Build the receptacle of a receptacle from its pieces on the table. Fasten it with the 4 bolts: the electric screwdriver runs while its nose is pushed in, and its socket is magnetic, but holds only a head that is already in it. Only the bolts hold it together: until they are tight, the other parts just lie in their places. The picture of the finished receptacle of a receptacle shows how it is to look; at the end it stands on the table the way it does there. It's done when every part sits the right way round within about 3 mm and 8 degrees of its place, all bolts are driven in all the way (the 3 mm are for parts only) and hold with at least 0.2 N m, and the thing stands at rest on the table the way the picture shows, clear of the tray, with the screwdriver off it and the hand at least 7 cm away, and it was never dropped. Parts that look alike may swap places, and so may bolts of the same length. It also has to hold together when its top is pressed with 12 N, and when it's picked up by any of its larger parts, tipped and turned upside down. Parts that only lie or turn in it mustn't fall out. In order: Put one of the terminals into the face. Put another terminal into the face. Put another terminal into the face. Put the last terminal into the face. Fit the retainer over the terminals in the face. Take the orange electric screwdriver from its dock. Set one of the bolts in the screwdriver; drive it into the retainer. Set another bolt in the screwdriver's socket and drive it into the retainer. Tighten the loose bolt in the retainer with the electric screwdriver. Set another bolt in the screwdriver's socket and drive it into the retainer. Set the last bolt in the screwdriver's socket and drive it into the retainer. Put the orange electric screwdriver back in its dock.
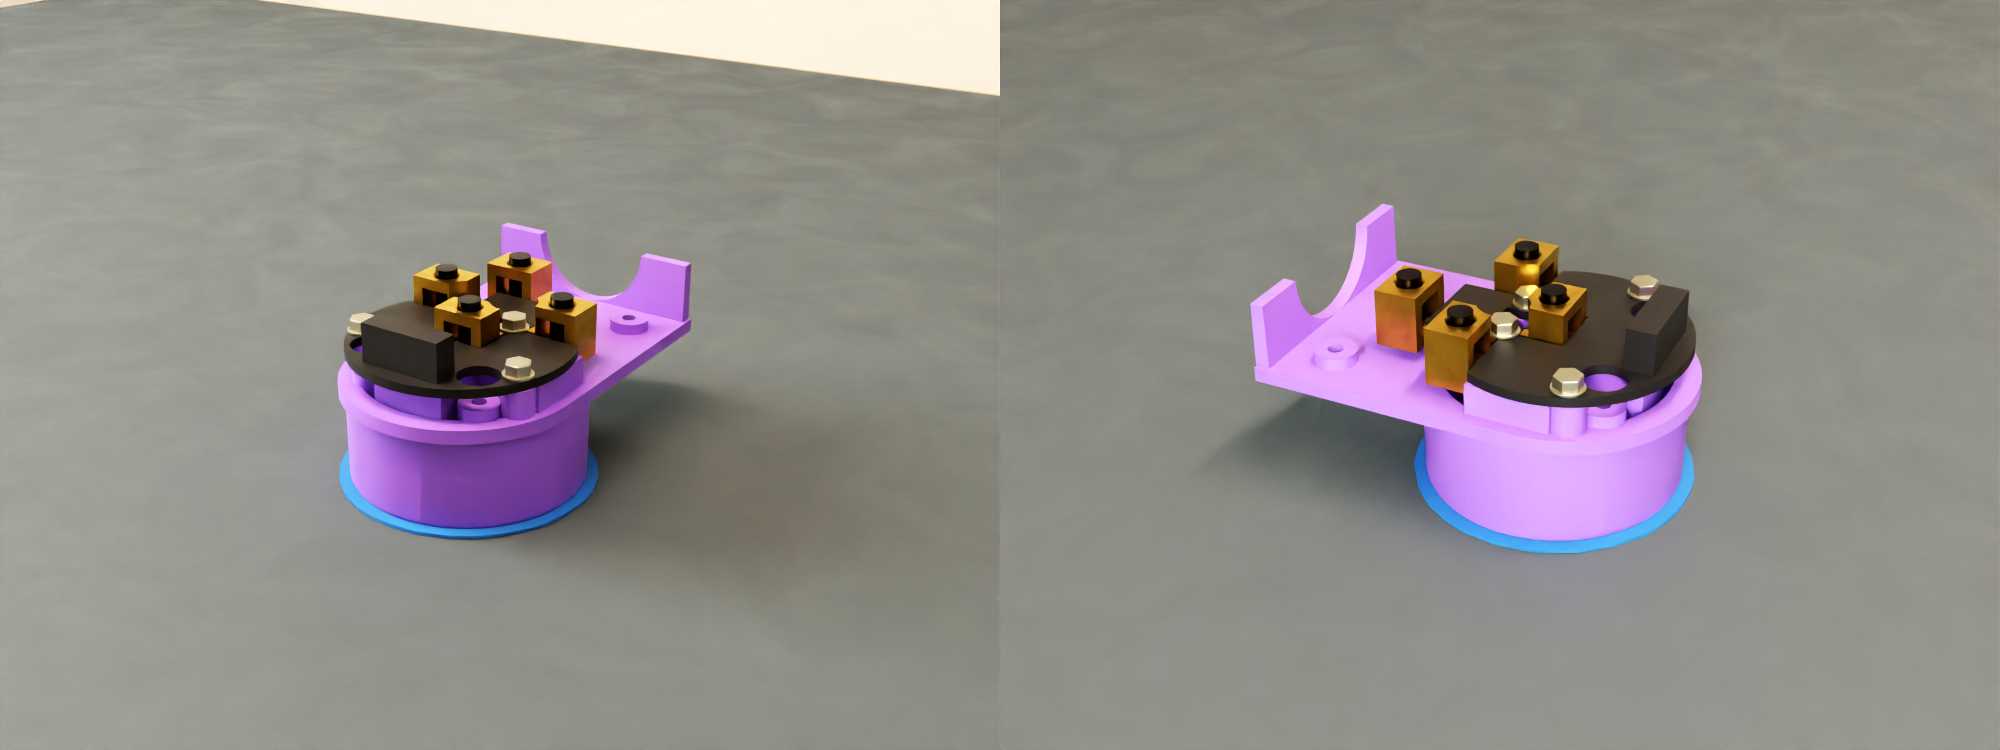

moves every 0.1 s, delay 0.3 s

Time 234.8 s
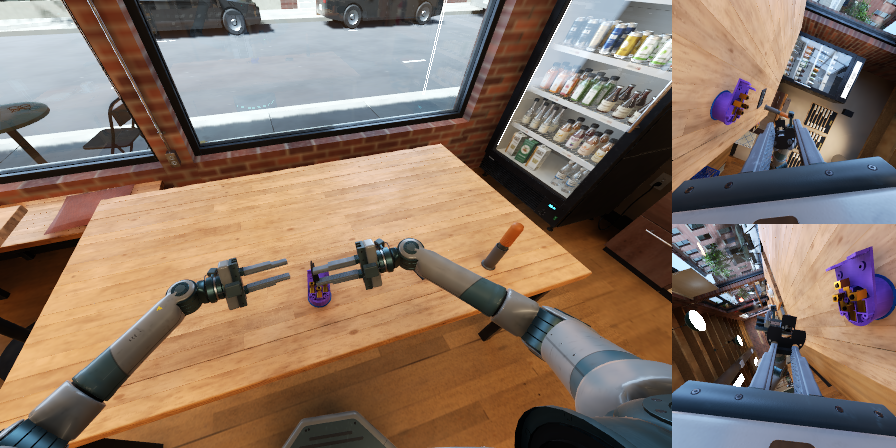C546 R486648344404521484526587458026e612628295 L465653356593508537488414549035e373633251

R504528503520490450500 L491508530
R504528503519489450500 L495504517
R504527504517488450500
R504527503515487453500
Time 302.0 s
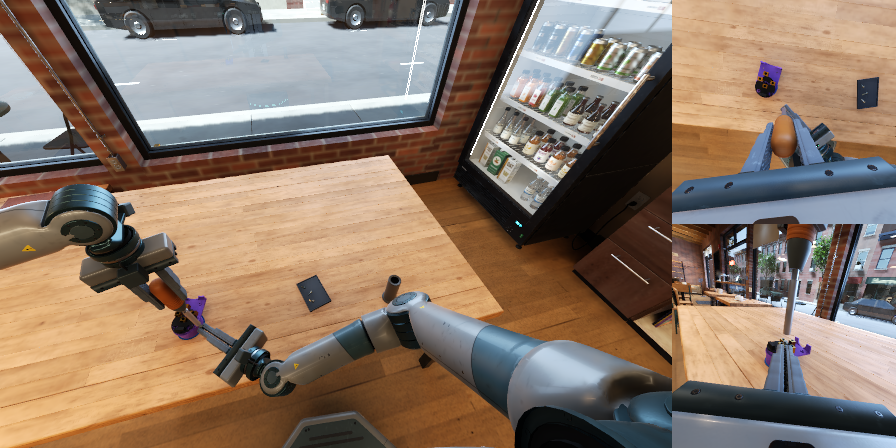C546 R408672319413512547548501588003e544635308 L409629318500600501588499548035e341561268

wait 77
L501498499
L500500498
L499503498
L499507498
L500509498
R501498499 L501510499
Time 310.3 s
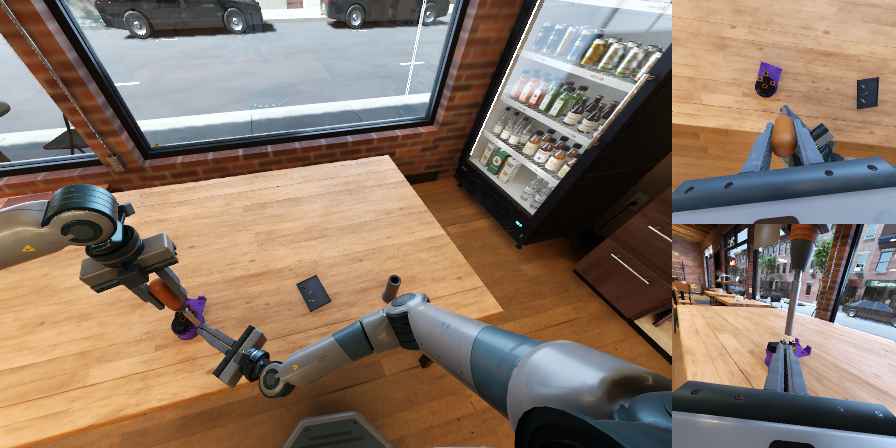C546 R408672319413511548548500588003e544635307 L409629318500600501588499548035e341561268

L501510499
L501510499
L501509499
L501506499
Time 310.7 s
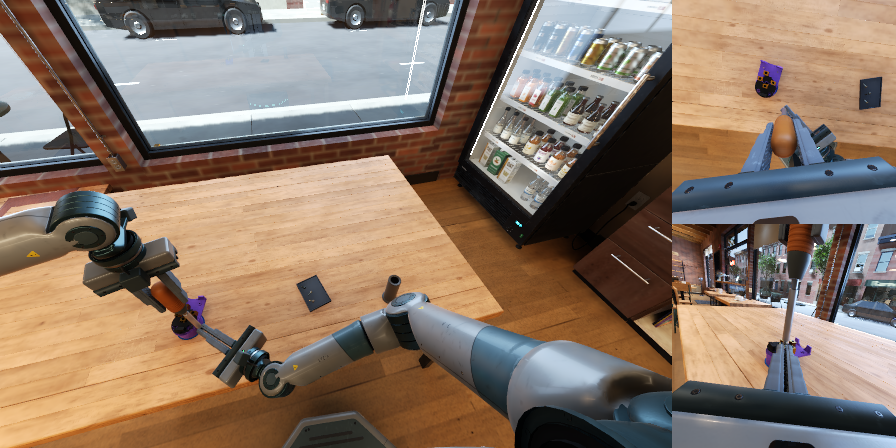C546 R408672319413511548548500588003e544635307 L409632318500600501588499548035e340563267

L501502499
hold
hold
L501502498
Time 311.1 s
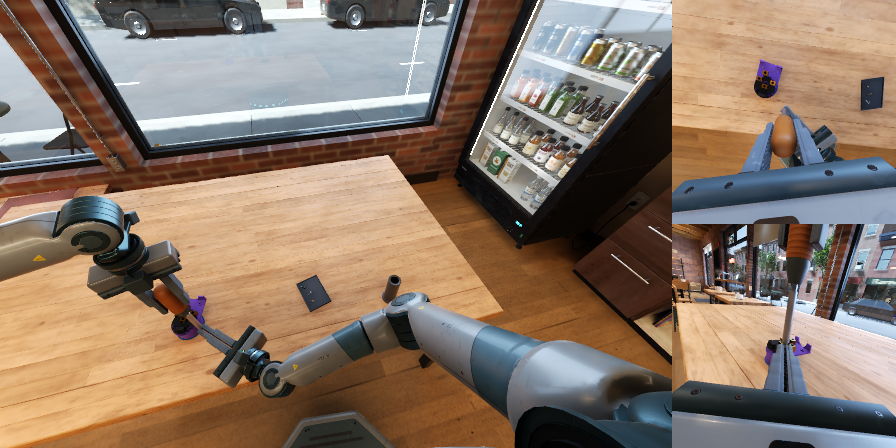C546 R408673319413513548548500588003e544635308 L409635318501600501588499548035e340564267

hold
hold
L501502499
hold
hold
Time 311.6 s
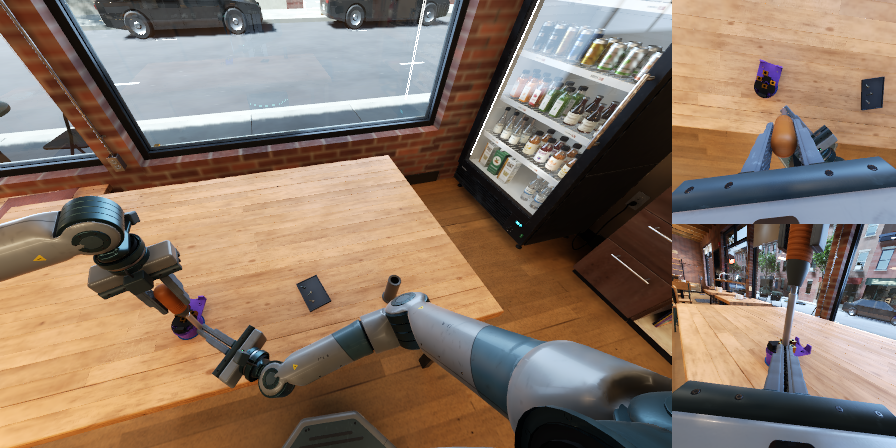C546 R408672319413512548548500588003e544635308 L409635318501600501588499548035e340564267

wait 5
Le503529496
Re498498502
hold
L500502499
hold
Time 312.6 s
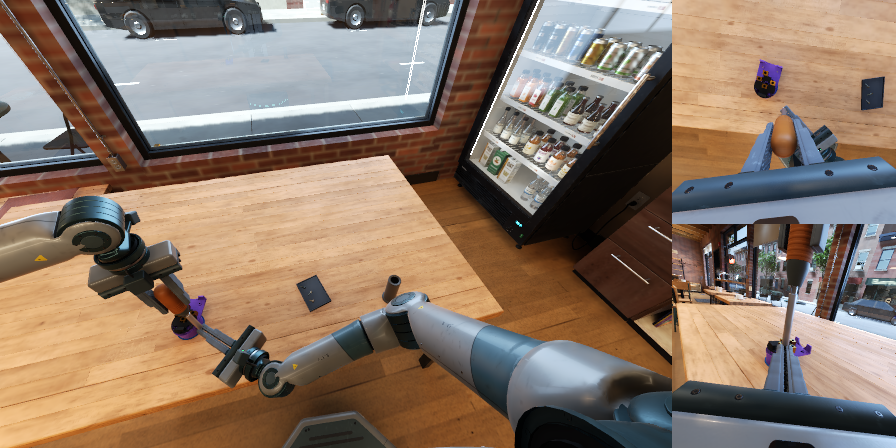C546 R408672319413513548548500588003e544634308 L409634318500600500588500548035e341565267

L501503499
L501502499
L501502498
L501502497
L502502497
